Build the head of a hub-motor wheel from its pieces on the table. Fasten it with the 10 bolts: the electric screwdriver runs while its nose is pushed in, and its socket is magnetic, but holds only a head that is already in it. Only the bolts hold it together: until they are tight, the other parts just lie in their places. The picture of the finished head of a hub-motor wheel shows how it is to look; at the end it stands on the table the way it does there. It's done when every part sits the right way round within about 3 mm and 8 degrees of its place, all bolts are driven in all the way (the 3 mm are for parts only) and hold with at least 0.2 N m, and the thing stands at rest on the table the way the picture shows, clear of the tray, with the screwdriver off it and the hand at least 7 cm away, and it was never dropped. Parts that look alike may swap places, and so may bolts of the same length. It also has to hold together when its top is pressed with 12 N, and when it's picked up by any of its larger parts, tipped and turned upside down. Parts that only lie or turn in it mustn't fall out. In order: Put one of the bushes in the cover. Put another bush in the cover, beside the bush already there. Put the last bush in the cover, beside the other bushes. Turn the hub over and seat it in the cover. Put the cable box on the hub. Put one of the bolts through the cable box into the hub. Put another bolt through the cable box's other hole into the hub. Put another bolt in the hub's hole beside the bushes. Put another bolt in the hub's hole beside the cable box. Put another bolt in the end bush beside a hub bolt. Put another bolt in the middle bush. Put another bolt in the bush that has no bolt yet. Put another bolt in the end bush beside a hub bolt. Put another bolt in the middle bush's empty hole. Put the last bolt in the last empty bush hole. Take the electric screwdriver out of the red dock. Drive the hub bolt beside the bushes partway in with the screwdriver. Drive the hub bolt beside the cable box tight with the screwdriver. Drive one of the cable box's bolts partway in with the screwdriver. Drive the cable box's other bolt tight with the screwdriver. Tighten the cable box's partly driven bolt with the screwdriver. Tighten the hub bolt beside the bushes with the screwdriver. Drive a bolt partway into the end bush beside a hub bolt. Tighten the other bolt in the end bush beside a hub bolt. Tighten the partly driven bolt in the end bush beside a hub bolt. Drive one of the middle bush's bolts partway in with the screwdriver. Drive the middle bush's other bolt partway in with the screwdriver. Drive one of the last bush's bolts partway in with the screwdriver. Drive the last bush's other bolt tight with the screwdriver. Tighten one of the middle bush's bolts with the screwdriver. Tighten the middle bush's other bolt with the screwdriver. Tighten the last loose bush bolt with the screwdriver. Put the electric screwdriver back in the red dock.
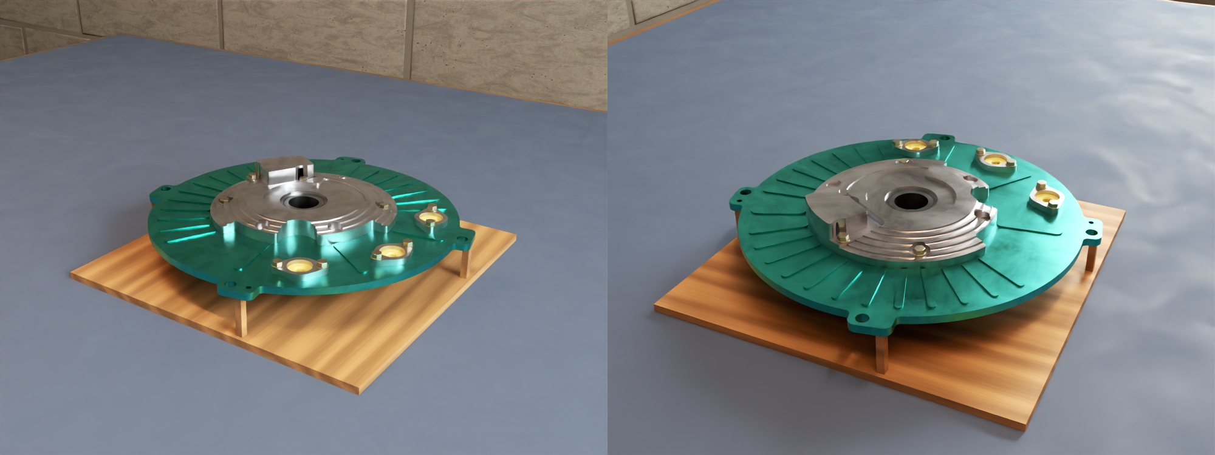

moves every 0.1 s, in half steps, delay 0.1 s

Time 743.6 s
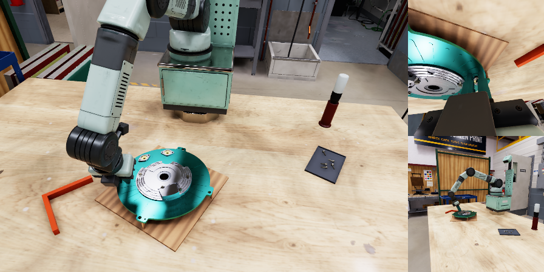C538 R449634372502590544400500503012e469520397

hold
hold
hold
hold
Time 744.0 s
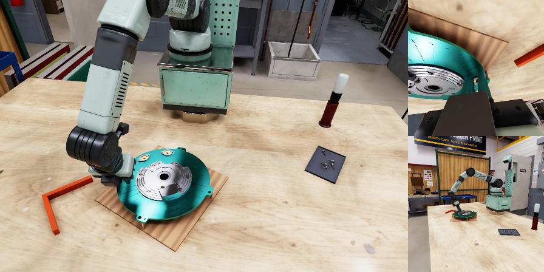C538 R449634372502590544400500503012e469520397

hold
hold
hold
hold
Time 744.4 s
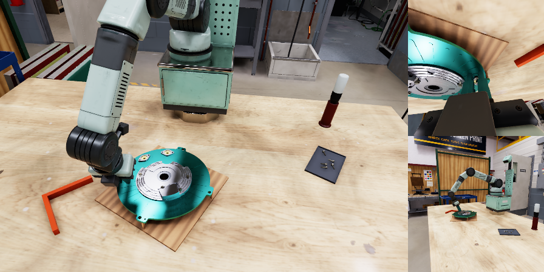C538 R449634372502590544400500503012e469520397

hold
hold
hold
hold
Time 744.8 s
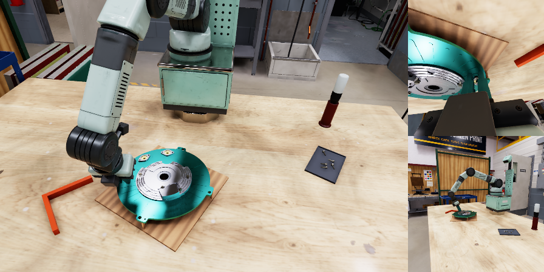C538 R449634372502590544400500503012e469520397

hold
hold
hold
hold
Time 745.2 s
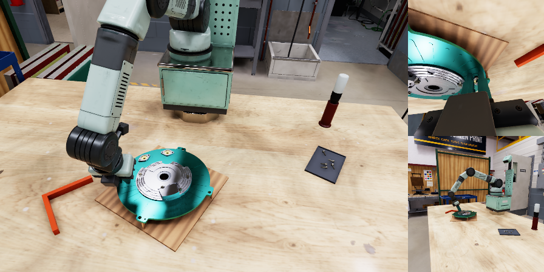C538 R449634372502590544400500503012e469520397

hold
hold
hold
hold
